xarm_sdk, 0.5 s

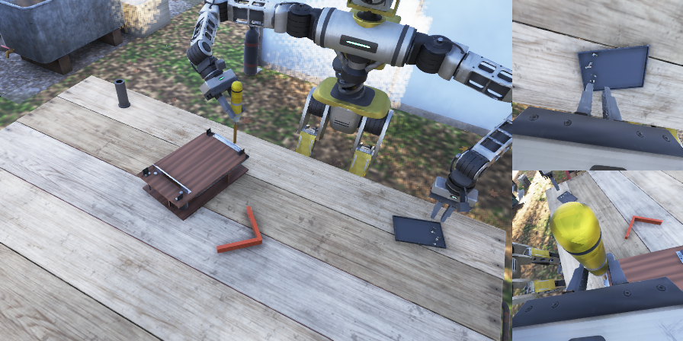R 414 -266 228, 20 74 -65, 97 -26 0, 33. L 377 399 72, 1 -1 -100, -2 -100 1, 17. Base. Camera 1273 182 921, -66 -28 -70, -44 90 6
right.set_servo_cartesian([413.7, -265.6, 228.0, -179.8, -49.8, 74.8])
right.set_gripper_position(256)
left.set_servo_cartesian([376.7, 398.8, 71.7, 179.3, -0.6, -1.0])
left.set_gripper_position(135)
base.move(0.0, 0.0, 0.0)

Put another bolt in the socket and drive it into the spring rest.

right.set_servo_cartesian([414.0, -265.5, 224.7, -179.9, -49.9, 74.7])
right.set_gripper_position(183)
left.set_servo_cartesian([374.1, 408.2, 36.0, 180.1, -0.4, -0.4])
